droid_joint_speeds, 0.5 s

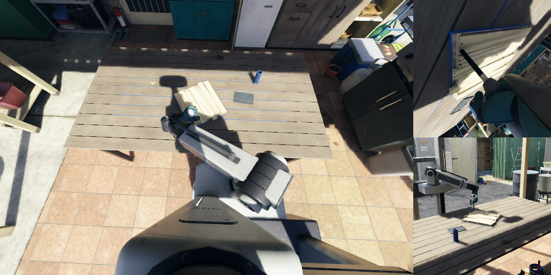R joints -54 68 34 -63 -88 6, 448 220 133, 16 -97 -19, 85 24 -48, 0, tips 37 65 102, 19 31 73, 5 29 74, -8 26 68, -21 28 64. Torso joints 690. Base. Camera 7 175 884, 36 1 -93, 3 -100 0

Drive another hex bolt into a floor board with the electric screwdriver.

[0.01, 0.00, 0.003, 0.00, 0.01, 0.00, 1.00, 0.000, 0.000, 0.000, -0.002, 0.001, 0.002, 0.000, 0.000, 0.000, -0.002, 0.002, 0.000, 0.000, 0.000, 0.000, 0.000, 0.000, 0.000, 0.000]
